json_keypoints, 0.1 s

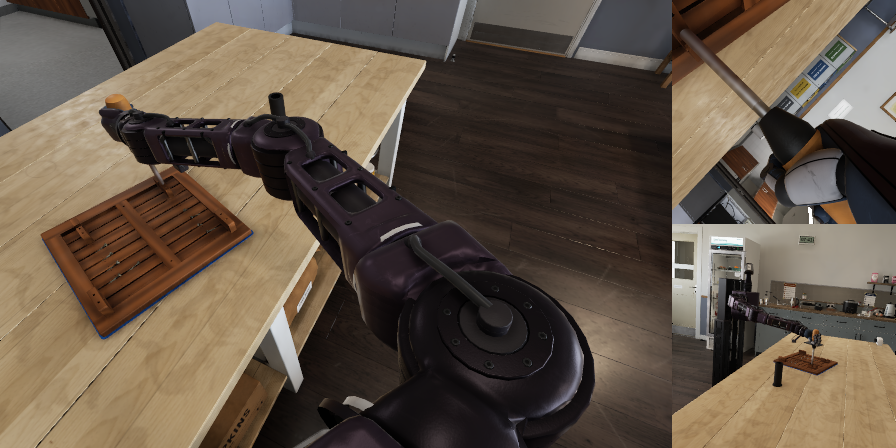R 786 -265 939, 70 -70 -12, 67 71 -21, 0, tips 30 49 88, 17 30 70, 4 28 68, -7 21 63, -18 24 65. Base. Head -51 50. Camera 99 -62 1301, 41 -50 -77, -77 -63 0
{"arm": {"points": [701.4, -180.7, 953.8, 778.9, -271.9, 941.0, 792.3, -257.7, 936.8], "thumb": [30.2, 49.4, 88.5], "index": [16.6, 30.4, 69.7], "middle": [4.5, 27.7, 68.2], "ring": [-6.7, 21.0, 63.2], "little": [-17.6, 23.8, 64.8]}, "base": [0.0, 0.0, 0.000], "head": [-0.886, 0.873]}

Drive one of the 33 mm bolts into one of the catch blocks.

{"arm": {"points": [701.0, -180.0, 950.0, 778.4, -271.3, 937.1, 791.9, -257.1, 932.9], "thumb": [27.9, 61.8, 81.2], "index": [16.6, 36.4, 42.7], "middle": [5.3, 36.9, 42.3], "ring": [-8.2, 34.9, 41.3], "little": [-18.6, 32.7, 37.3]}}
